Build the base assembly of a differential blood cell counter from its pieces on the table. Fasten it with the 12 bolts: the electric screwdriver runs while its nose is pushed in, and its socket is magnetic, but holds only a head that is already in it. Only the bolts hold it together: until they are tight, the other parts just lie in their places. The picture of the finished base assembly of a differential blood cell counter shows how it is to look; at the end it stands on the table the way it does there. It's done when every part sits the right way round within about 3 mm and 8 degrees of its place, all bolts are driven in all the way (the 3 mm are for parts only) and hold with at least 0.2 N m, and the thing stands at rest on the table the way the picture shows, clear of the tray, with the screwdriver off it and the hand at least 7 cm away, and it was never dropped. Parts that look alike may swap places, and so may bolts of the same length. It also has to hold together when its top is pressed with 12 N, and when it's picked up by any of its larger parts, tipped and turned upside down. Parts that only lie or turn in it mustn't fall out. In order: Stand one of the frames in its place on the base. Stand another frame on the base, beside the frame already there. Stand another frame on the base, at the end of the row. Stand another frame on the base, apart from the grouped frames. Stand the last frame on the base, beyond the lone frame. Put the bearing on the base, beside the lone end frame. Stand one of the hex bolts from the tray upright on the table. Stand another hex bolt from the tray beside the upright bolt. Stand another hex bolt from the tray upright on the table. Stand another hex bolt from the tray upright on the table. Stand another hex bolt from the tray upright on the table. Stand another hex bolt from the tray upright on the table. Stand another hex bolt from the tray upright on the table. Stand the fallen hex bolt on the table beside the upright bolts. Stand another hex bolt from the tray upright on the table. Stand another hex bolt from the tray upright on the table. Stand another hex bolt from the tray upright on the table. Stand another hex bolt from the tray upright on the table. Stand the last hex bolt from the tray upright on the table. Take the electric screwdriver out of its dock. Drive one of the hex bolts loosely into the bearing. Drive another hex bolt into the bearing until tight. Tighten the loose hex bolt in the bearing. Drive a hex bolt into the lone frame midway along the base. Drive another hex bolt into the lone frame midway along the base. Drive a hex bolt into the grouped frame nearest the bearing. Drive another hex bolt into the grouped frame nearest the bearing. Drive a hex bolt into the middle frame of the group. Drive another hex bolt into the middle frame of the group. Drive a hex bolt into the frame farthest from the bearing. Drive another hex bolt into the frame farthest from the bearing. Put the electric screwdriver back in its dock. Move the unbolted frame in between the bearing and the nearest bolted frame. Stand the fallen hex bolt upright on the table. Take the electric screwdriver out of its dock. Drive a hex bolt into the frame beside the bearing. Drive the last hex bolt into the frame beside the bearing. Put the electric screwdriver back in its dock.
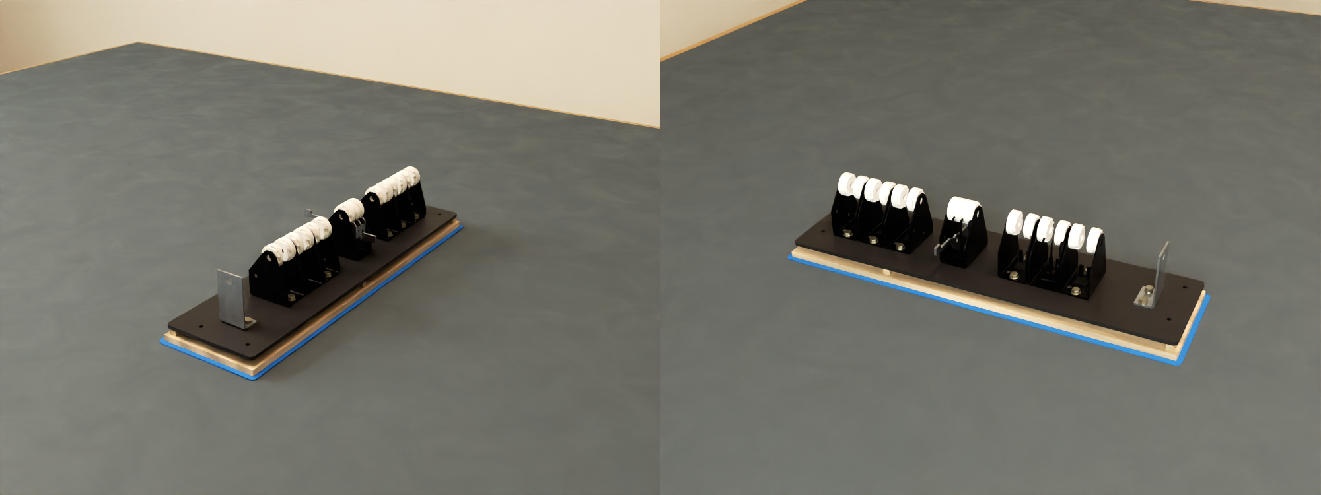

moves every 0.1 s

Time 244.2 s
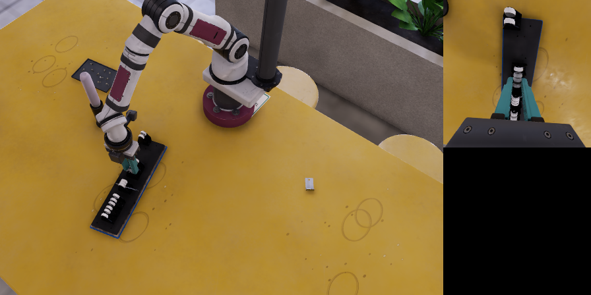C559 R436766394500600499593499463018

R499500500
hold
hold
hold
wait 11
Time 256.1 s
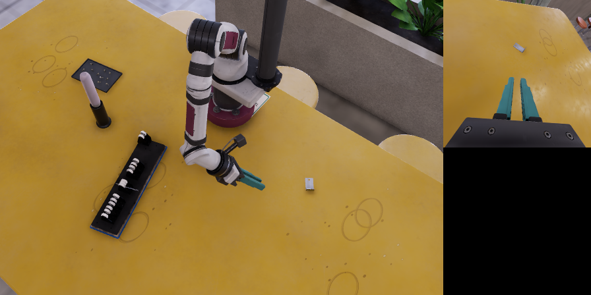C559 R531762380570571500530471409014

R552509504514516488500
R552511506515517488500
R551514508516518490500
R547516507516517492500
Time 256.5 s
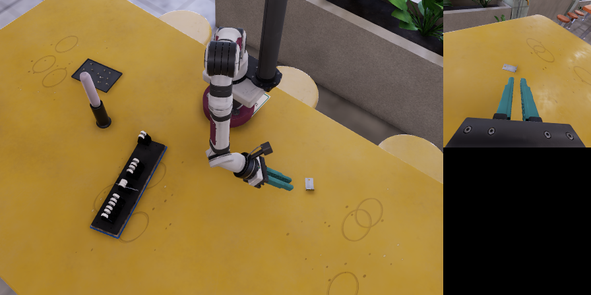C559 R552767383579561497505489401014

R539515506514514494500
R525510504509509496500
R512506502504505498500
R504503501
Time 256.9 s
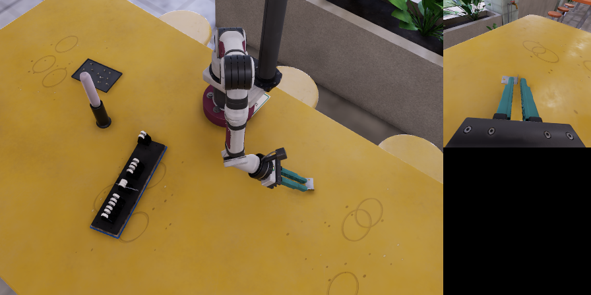C559 R561770384582558495494500400014

hold
R500500500
hold
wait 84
R503497506502497501500
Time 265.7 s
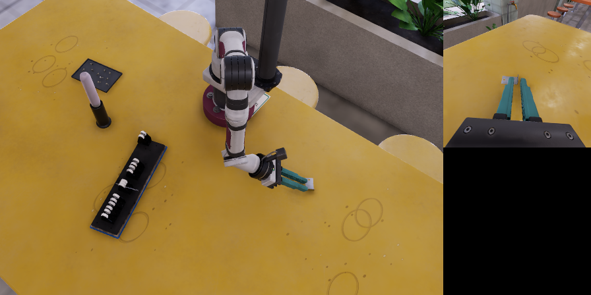C559 R561770384582558495494500400014

R506492516505491502500
R507489525508485506500
R505489530510482510500
R499490529509481514500
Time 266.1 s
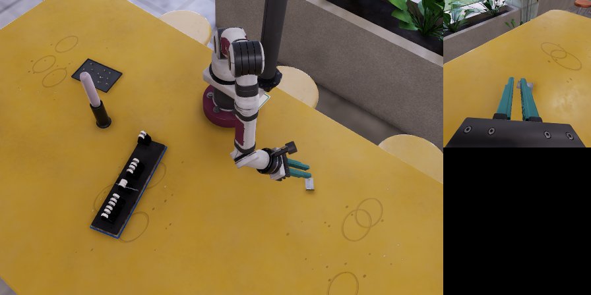C559 R564766395574565518514512402014

R492491525507481517500
R485493518504483520500
R480494510501485522500
R478495499497487523500
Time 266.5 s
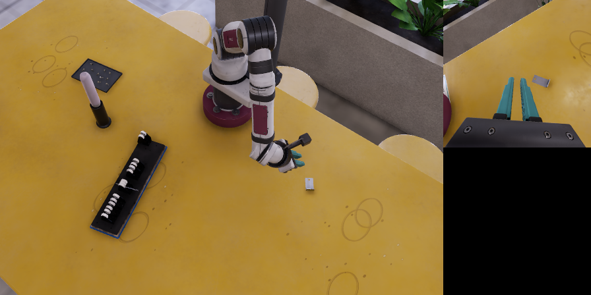C559 R557763401547581535530522407014

R477496490493489524500
R478495480489491523500
R481493471485493522500
R486491465482495520500
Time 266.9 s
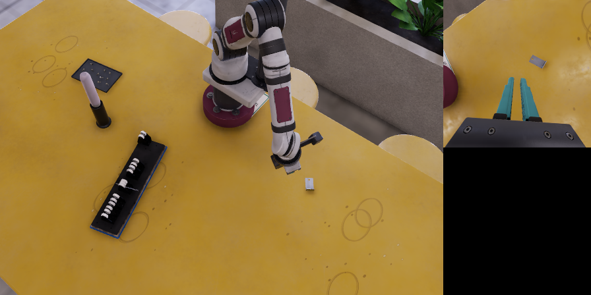C559 R548761392515596523535517408014

R492488463480496517500
R496487467482497512500
R499489476487498507500
R501493485492499504500
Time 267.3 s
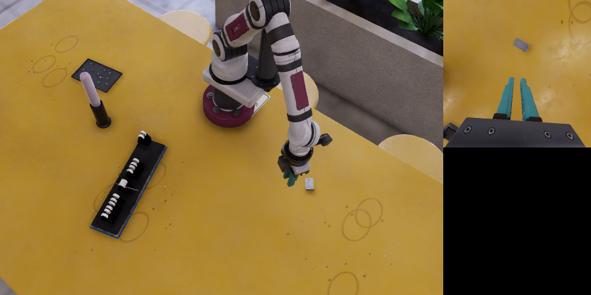C559 R547757380500600502536502407014

hold
hold
hold
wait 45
R500501499501499500521
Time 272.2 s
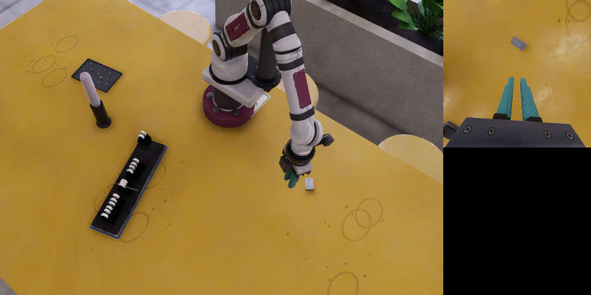C559 R547756380499600500537501407014

R502503498504493500500
R505506496508486501500
R508508495512480501500
R510510495515476499500
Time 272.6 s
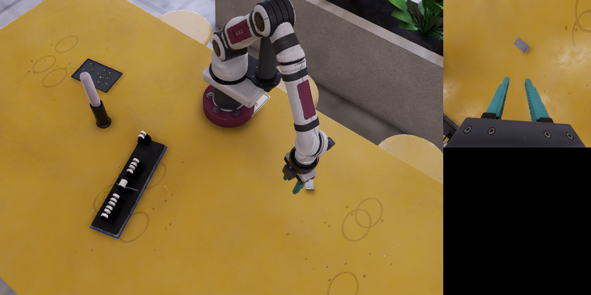C559 R549758378496599511552511415035

R511510496516476497500
R512510497516476495500
R512510499516476493500
R513510500516477491500
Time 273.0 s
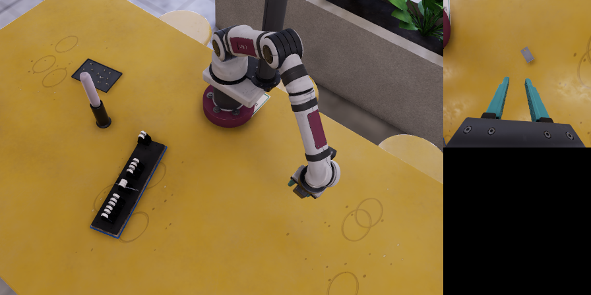C559 R554762377495595532578524442035

R514509501515478489500
R515508503515479487500
R516508504515480484500
R516508505514482483500
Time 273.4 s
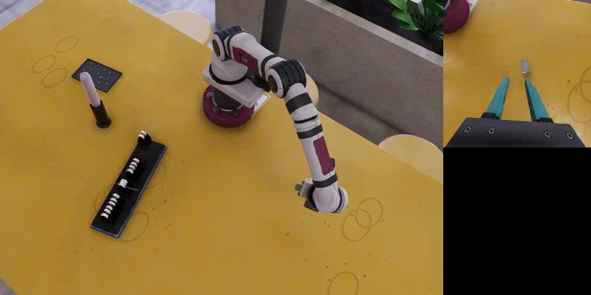C559 R560766378498586551595518473035

R515507505513484483500
R513507506510487485500
R509506505506493490500
R505504504503497495500
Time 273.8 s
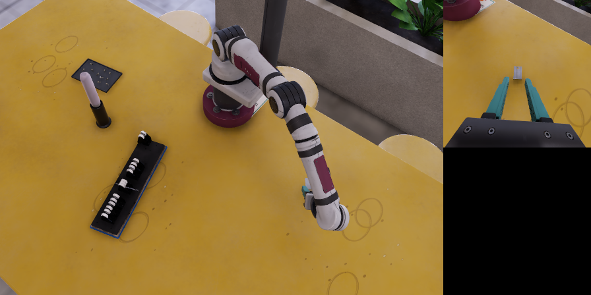C559 R565768380504577564600501493035

R502502502
R500501501
hold
hold
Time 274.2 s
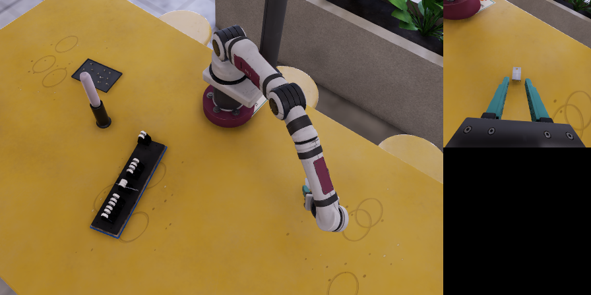C559 R566769381505576564600499493035

hold
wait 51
R500506502500499500500
R500513504499499501500
R500515506
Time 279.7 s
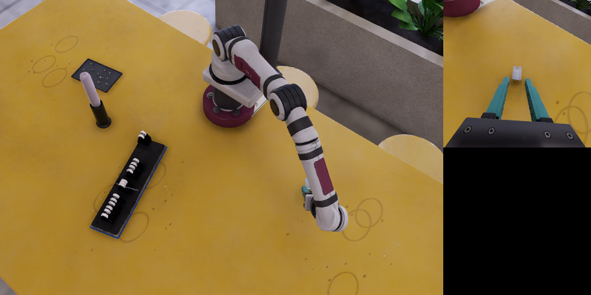C559 R566772382504577564600500494035

R501512507
R501508506
hold
hold
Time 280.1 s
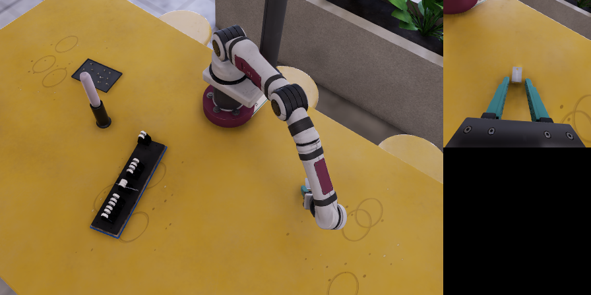C559 R566775384504577564600500494035

R500499500500500500465
hold
hold
hold
hold
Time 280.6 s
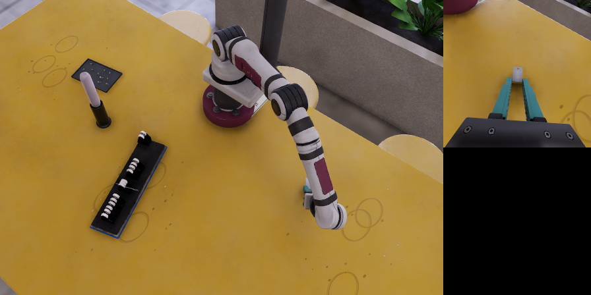C559 R566775384504577564600500494022

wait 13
R499496499500500500507
R497488499500500501500
R492481498499502505500
R482477497498504512500
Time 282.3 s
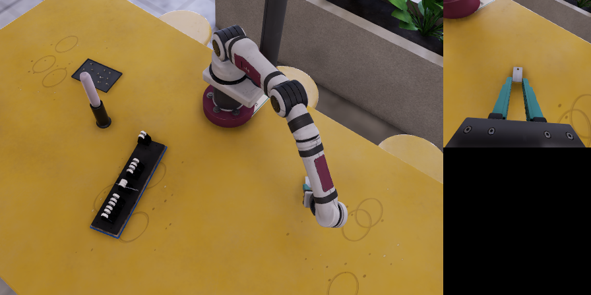C559 R565771383502578563600503493023

R472477496498507519500
R464478495497509524500
R460480494495510527500
R458482493493510528500
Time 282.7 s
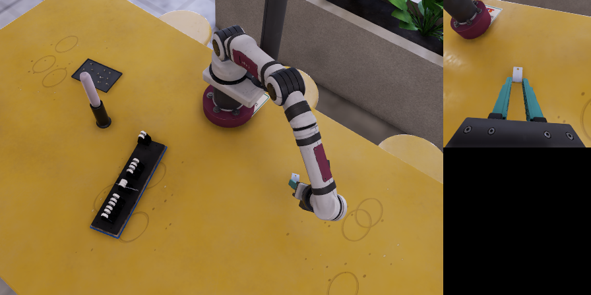C559 R551762381486579559593531480023

R458483491492510527500
R458483490490510527500
R459484490489510527500
R459485490488510526500
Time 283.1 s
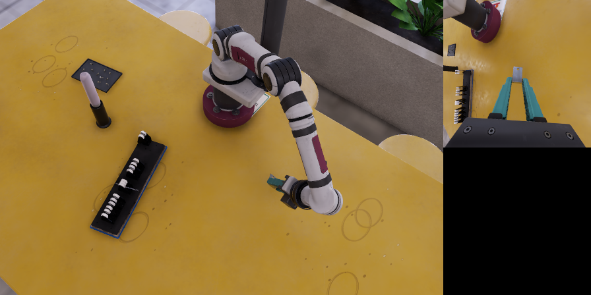C559 R534755377465578552572558461023

R460487489486509525500
R462489488485508525500
R463492485484508525500
R464496483482508524500
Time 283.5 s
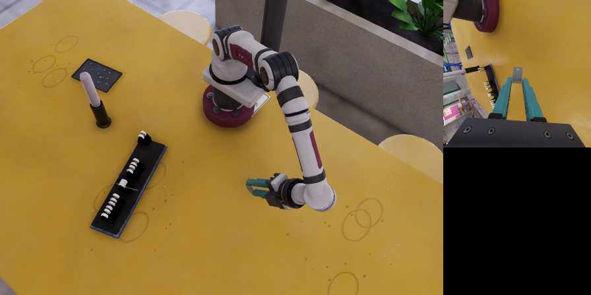C559 R519750372446572543544568441023

R464499483481507522500
R464500483480506521500
R465503482478505521500
R467508480477504520500
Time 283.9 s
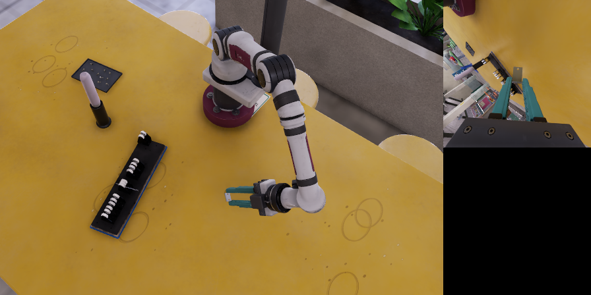C559 R504750365429563530517557420023

R470513479476503518500
R471517478475502516500
R473519476474501515500
R475522475473500513500
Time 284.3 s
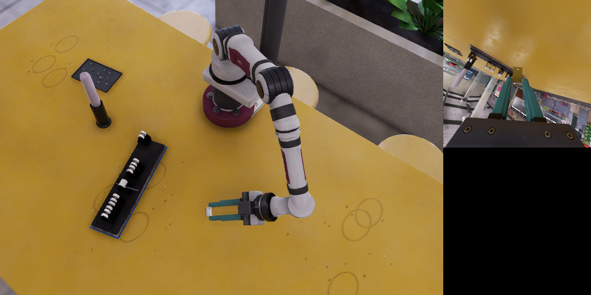C559 R492756357416552514503529404023

R479523476475499511500
R485523481480499508500
R491521488487499503500
R497517494493499496500
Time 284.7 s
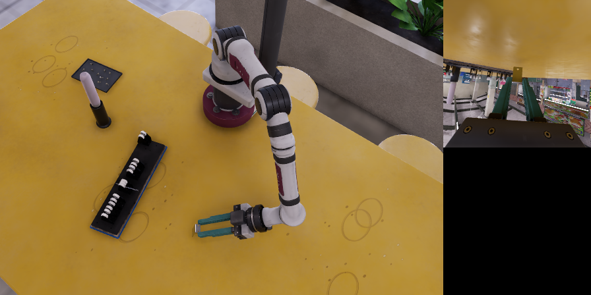C559 R485765349410543500501502400023

R501514498498499488500
R505513500500499480500
R508512501501500474500
R508513502501500470500
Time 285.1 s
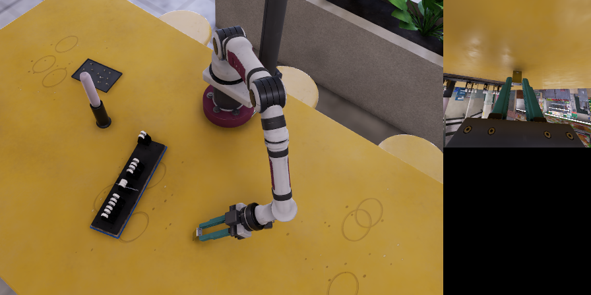C559 R487770348423563498502500400023

R507513502502501469500
R506512502502501470500
R505511501501501471500
R505508500500500473500
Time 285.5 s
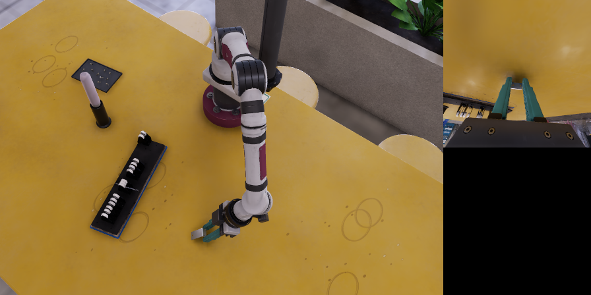C559 R490775349454589500502501400023

R504506500500500475500
R503504499500500477500
R501502499500500481500
R501501499500500486500
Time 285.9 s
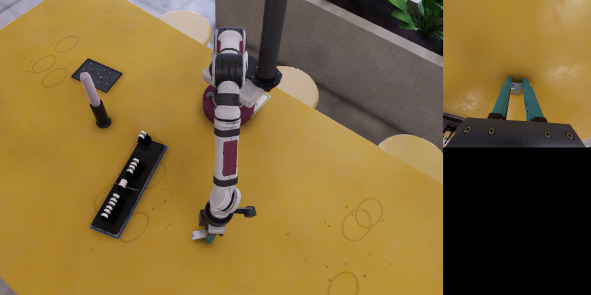C559 R491777349485599500502501400023

R500501499500500492500
hold
hold
R500500500
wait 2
